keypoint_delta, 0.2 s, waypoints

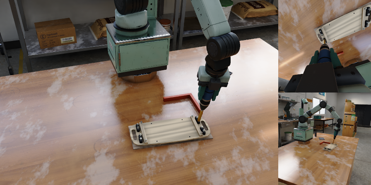R 242 604 803, -3 98 21, -100 -4 3, 36. Camera 1541, 0 59 81, 100 0 0

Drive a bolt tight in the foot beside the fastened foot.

R504509463487493528506492527
